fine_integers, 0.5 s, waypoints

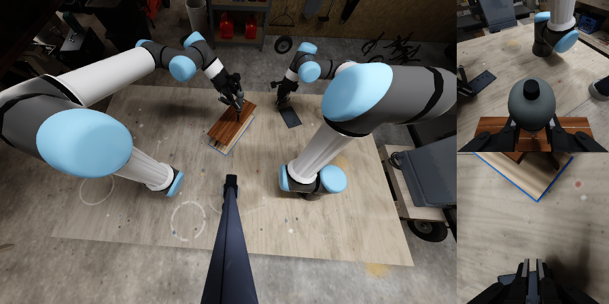R 527 -250 117, -24 17 -96, 96 17 -21, 10. L 369 -7 281, -35 -64 -68, -87 49 -1, 31. Camera -103 4 839, 37 3 -93, 7 -100 0
52663,-25030,11687,-18491,-21589,334,999,36922,-744,28121,11921,-20642,5381,3101

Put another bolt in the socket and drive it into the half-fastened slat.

54129,-31760,7979,-25673,-19781,2917,1000,36931,-731,28196,11925,-20638,5389,1022
